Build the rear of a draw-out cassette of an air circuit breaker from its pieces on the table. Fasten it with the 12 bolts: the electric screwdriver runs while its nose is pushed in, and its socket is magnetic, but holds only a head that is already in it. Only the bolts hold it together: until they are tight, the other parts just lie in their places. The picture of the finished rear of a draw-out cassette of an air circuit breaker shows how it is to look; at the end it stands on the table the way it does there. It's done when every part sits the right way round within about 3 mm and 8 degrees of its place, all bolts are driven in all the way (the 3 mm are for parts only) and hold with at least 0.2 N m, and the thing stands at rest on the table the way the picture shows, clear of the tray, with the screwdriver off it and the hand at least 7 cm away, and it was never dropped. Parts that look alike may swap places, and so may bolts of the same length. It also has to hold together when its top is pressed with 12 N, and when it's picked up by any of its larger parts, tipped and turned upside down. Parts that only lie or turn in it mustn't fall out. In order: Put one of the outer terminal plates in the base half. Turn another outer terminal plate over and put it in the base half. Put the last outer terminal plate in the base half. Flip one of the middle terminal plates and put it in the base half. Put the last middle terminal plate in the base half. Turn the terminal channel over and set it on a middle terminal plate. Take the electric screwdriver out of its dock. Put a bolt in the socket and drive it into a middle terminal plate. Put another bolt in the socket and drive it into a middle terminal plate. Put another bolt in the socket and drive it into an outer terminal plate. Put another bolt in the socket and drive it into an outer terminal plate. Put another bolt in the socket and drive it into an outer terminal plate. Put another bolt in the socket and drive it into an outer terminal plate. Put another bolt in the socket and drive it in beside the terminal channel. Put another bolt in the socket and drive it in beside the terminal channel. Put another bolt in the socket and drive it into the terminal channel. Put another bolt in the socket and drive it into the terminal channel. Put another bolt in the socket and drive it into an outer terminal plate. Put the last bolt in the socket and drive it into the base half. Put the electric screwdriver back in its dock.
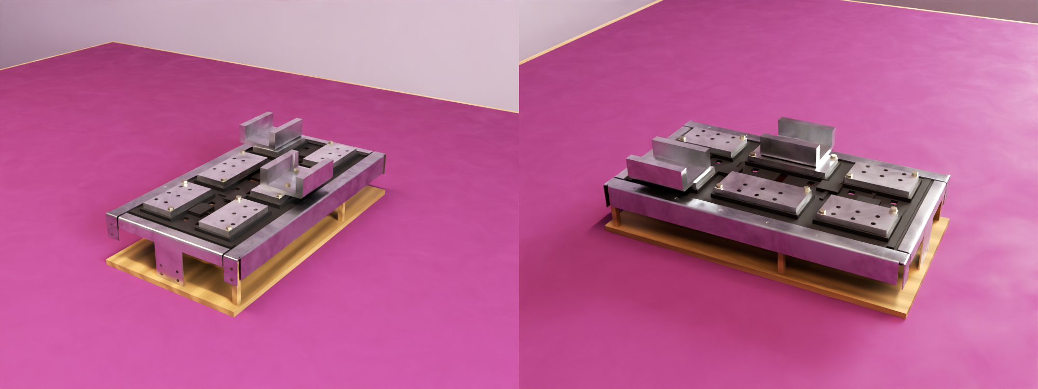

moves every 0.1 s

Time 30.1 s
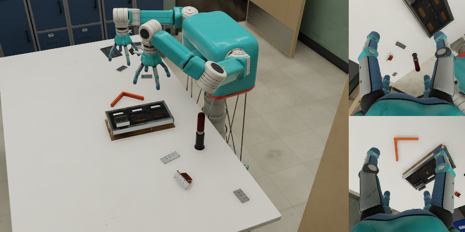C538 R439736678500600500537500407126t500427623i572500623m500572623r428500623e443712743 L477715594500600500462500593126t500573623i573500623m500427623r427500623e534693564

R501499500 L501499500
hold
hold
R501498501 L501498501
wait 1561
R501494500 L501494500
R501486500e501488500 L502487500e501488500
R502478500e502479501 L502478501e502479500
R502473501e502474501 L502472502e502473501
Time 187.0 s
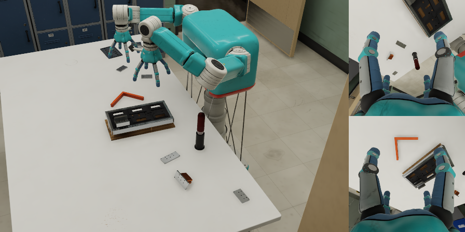C538 R439730677500600500537500407126t500427623i572500623m500572623r428500623e444707743 L477709594500600500462500593126t500573623i573500623m500427623r427500623e535688564

R501472501e502473501 L501471501e501472501
R500471500e502472500 L500471500e501471500
R501473500e502474500 L500473500e500474499
R501477500 L501477500e500478498
R501484501 L501484500e500485497
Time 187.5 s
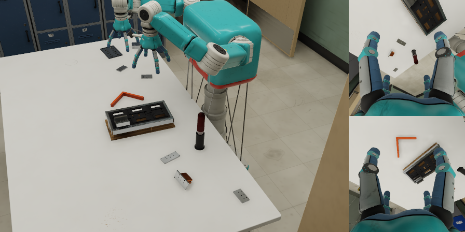C538 R439716677500600500537500407126t500427623i572500623m500572623r428500623e445693743 L477695594500600500462500593126t500573623i573500623m500427623r427500623e535674565

hold
hold
hold
R501496500
hold
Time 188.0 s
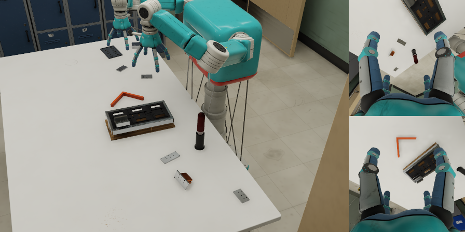C538 R439715678500600500537500407126t500427623i572500623m500572623r428500623e445691743 L477694594500600500462500593126t500573623i573500623m500427623r427500623e535673565

hold
hold
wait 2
R501498500
R500499499499501501500
R498500497498502502500
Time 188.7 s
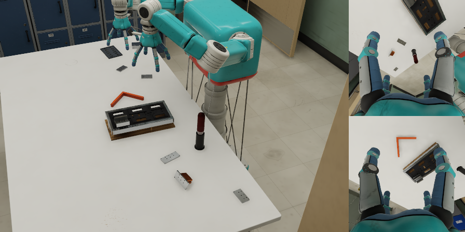C538 R439715677500600500537500407126t500427623i572500623m500572623r428500623e445690743 L477694594500600500462500593126t500573623i573500623m500427623r427500623e535673565

R495501495496504503500
R493502492494505504500
R491502490492506505500e499501505
R489502487490508506500
R486502485488509508500e499501506
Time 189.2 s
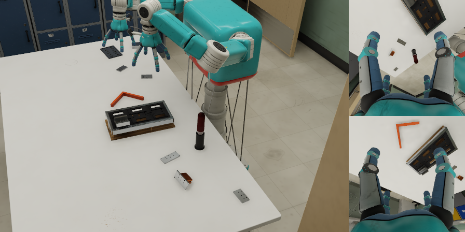C538 R434716672491599488527491404126t500427623i572500623m500572623r428500623e445691745 L477694594500600500463500593126t500573623i573500623m500427623r427500623e535672565

R483502483487509509500 Le500500500
R482499482485509509500
R481496480482509510500e499503509
R480496480481509510500 Le500501500
R479491479479507511500
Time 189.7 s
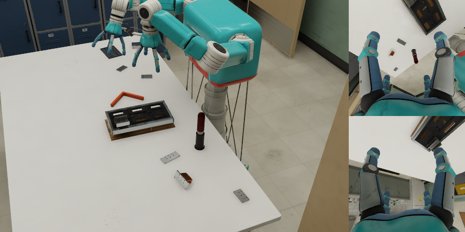C538 R422717661470588464514466407126t500427623i572500623m500572623r428500623e444693749 L477694594500600500462500593126t500573623i573500623m500427623r427500623e535673565

R481487478477506511500e499504511
R484487479476504511500e499505512
R486481480476501512500e499503512 Le500499500
R490477481476498512500e499504513
R495468483475494515500e499502514
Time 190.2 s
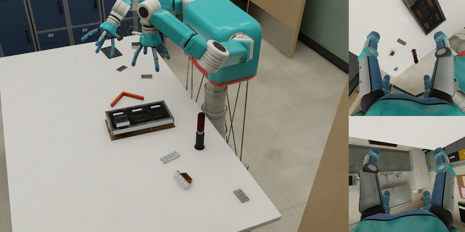C538 R413707648451556433521433429126t500427623i572500623m500572623r428500623e444694754 L477693594500600500462500593126t500573623i573500623m500427623r427500623e535672565

R501467487477489519500e499505516
R506458490479485525500e500501517
R514456496482483530500e501499519 Le501497498
R525457501486480534500e501498519
R536462505490477537500e502498520
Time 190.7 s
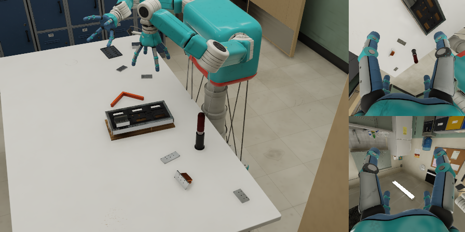C538 R418684643461504408571437468126t500427623i572500623m500572623r428500623e444694764 L477693594500600500463500593126t500573623i573500623m500427623r427500623e535672565

R543476508493476538500e502500520 Le500501499
R549485512496475539500
R554499516501474539500
R554516520505474537500e504498519
R550527525508474537500e504497518
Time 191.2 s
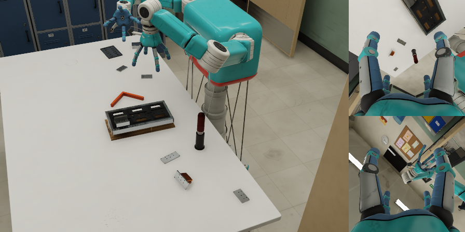C538 R446681650512492401599501512126t500427623i572500623m500572623r428500623e446693775 L477694594500600500462500593126t500573623i573500623m500427623r427500623e535673565

R543539529512474535500e505497518
R536545534515476534500e505496517
R527553538518478532500e505498517
R516552542519480531500e506495516
R508555546521481529500e506496515
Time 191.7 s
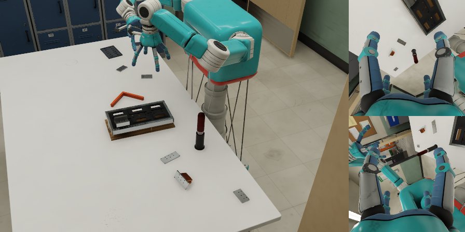C538 R464709670544539419568545559126t500427623i572500623m500572623r428500623e449691785 L477694594500600500462500593126t500573623i573500623m500427623r427500623e536672565

R499551547523484527500e506496513
R492545548523486526500e505495512
R487540549523488523500e505497512
R483532548522490521500
R481528546521492519500e505498510
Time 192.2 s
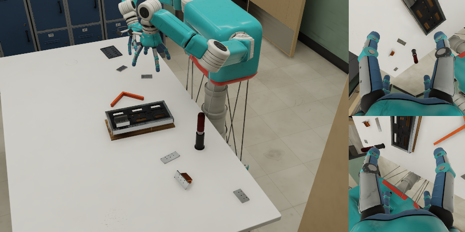C538 R459735697532584457530534589126t500427623i572500623m500572623r428500623e452689792 L477694594500600500462500593126t500573623i573500623m500427623r427500623e536672565

R480519543519494518500
R481515540518496515500e504498508
R483510536516497513500 Le499502500
R485506531514498512500
R487503526512498510500
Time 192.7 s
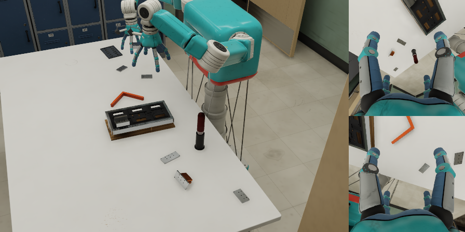C538 R448744719509599488516510598126t500427623i572500623m500572623r428500623e455688797 L477694594500600500462500593126t500573623i573500623m500427623r427500623e535673565

R489500520510499508500e501500503
R493500515507499505500
R496500509504500503500
R499499505502500502500
hold
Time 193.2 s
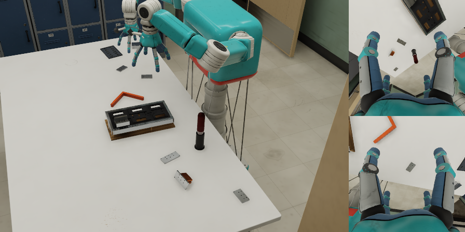C538 R444744726500600500514500599126t500427623i572500623m500572623r428500623e456687798 L477694594500600500463500593126t500573623i573500623m500427623r427500623e535672565

R501498500
hold
hold
hold
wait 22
B499500500
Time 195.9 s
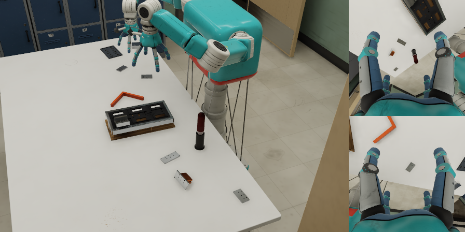C538 R444744726500600500514500599126t500427623i572500623m500572623r428500623e456687798 L477694594500600500462500593126t500573623i573500623m500427623r427500623e535672565

B493500502
R501498499 L503498500 B481500504
R502497498500499500500 L507497499500499501500 B467500508
R504497497 L511496498 B455500511
R503497495500499501500 L510497498500499500500 B447500514
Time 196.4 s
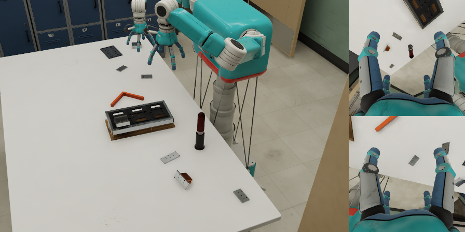C538 R458744729500600500511500599126t500427623i572500623m500572623r428500623e466688800 L496693598500600500460499592126t500573623i573500623m500427623r427500623e552672569

R500498494500498501500 L507499497500498500500 B442500516
R500499495 L505499497 B440500517
R501499497 L505498498 B441500518
R501498498500500500500 L503498499 B447501517
B456501516
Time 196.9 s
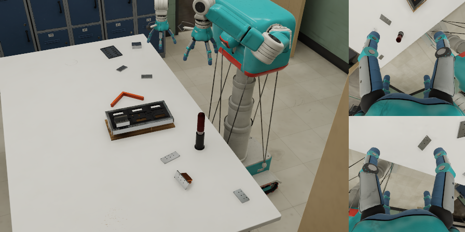C538 R485744736499600500506500600126t500427623i572500623m500572623r428500623e489688807 L530693607499600500455499589126t500573623i573500623m500427623r427500623e587672580

R498500500 B467501517
L497501499 B480501514
R499499502 L496500501 B493501514
R499499501 L498499501 B499501519
R498499495500499500500 L504499497500499500500 B500501530
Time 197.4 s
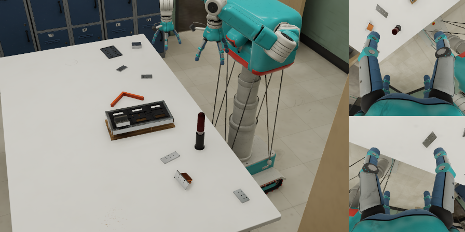C538 R489744733500600500501500600126t500427623i572500623m500572623r428500623e494688807 L540694607500600500450500587126t500573623i573500623m500427623r427500623e600672584

R500498488500497500500 L514498493500497500500 B501502543
R502497481500496500500 L521497490500496500500 B501504553
R501499479500496500500 L520499489500495500500 B501506560
R503499481500496500500 L519499491500496500500 B501507568
R505498484500496500500 L518498493500497500500 B501510568
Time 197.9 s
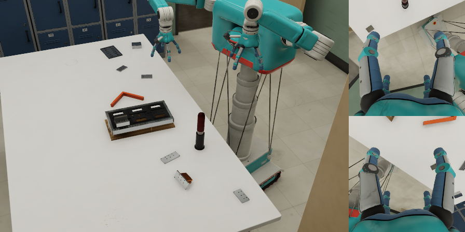C538 R490744699500600500471500596126t500427623i572500623m500572623r428500623e475690774 L576694593499600500427500568126t500573623i573500623m500427623r427500623e637673587

R505498490 L513498495 B501512564
R504499497 L504498497 B501515559
R502499503500502500500 L496498498500501500500 B502517551
R501499508500503500500 L492498499500502500500 B503519541
R498499512500504500500 L486499499500504500500 B503520526
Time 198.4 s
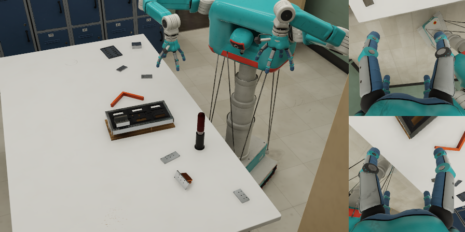C538 R496744679500600500455500589126t500427623i572500623m500572623r428500623e465690745 L600694590499600500416499554126t500573623i573500623m500427623r427500623e663673598

R495499519500506500500 L478499500500506499500
R494498523499506500500 L474498502500506499500
R496497519499504500500 L481497502499505500500
R499498510500503500500 L490499501
R500499504 L495499500500501501500
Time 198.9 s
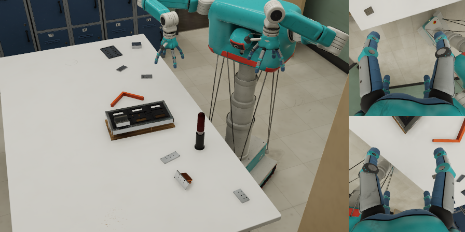C538 R494744686500600500462500592126t500427623i572500623m500572623r428500623e464689752 L590694590500600500420500560126t500573623i573500623m500427623r427500623e655673597

hold
R500498502
L501498501
hold
hold
B500500500
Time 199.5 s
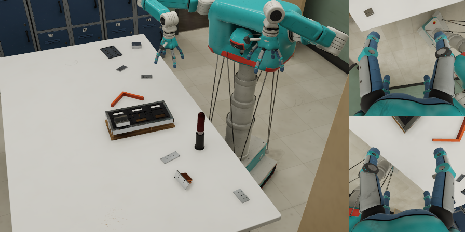C538 R494744687500600500462500592126t500427623i572500623m500572623r428500623e464689753 L590694590499600500420499561126t500573623i573500623m500427623r427500623e654673597

hold
hold
hold
R499500500 L498500500
R500499501
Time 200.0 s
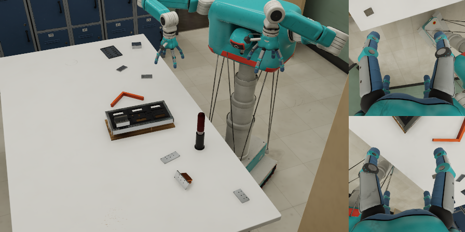C538 R494744687500600500462500592126t500427623i572500623m500572623r428500623e464689753 L590694590499600500420499560126t500573623i573500623m500427623r427500623e655673598

R501498502
hold
hold
hold
hold
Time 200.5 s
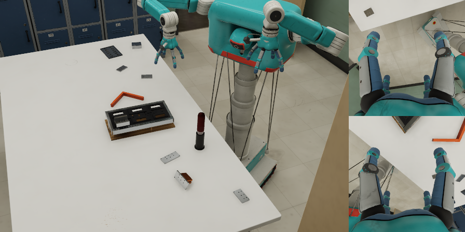C538 R494744687500600500462500592126t500427623i572500623m500572623r428500623e463689753 L590694590499600500420499560126t500573623i573500623m500427623r427500623e654673597

hold
hold
L501498501
R501498500 L502498501
hold
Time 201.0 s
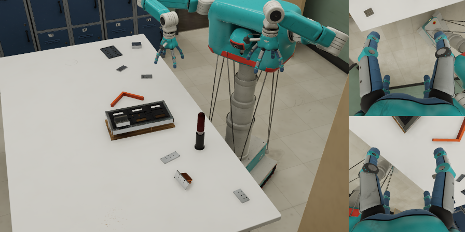C538 R494744687500600500462500592126t500427623i572500623m500572623r428500623e463689753 L590694590499600500420499561126t500573623i573500623m500427623r427500623e654673597

hold
hold
hold
Ri503500499r497500499
Ri510500495r491500495
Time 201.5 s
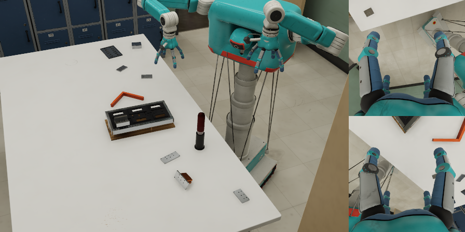C538 R494744687500600500462500592126t500427623i573500623m500572623r427500623e464689753 L590694590499600500420499561126t500573623i573500623m500427623r427500623e655673597

Ri517500491r483500491
Ri514500492r487500492
Ri511500493r487500491
Ri507500494r491500493
Ri507500494r492500494
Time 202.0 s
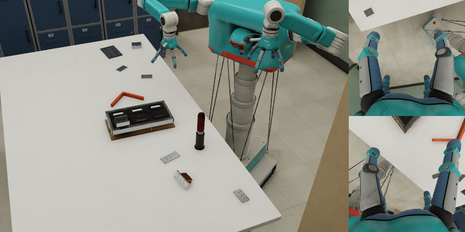C538 R494744687500600500462500592126t500427623i592500613m500572623r409500612e464689753 L590694590499600500420499561126t500573623i573500623m500427623r427500623e654673597

Ri503500497r495500496
Ri505500496
hold
hold
hold
